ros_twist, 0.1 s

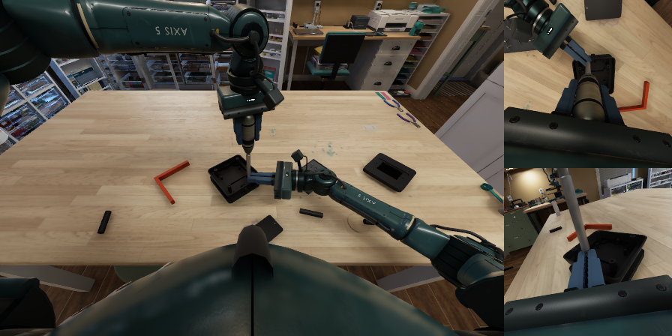R 453 1 843, 18 98 -13, 98 -18 0, 3. L 457 11 999, 0 0 -100, -35 94 0, 33. Base. Head 0 48. Camera 108 0 1272, 67 0 -74, 0 -100 0

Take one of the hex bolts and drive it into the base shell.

right_twist: {linear: {x: 0.000, y: 0.000, z: 0.000}, angular: {x: 0.00, y: 0.00, z: 0.00}}
right_gripper: {position: 0.006}
left_twist: {linear: {x: 0.000, y: 0.000, z: 0.000}, angular: {x: 0.00, y: 0.00, z: 0.00}}
left_gripper: {position: 0.000}
cmd_vel: {linear: {x: 0.000, y: 0.000}, angular: {z: 0.00}}
head: {pan: 0.00, tilt: 0.00}
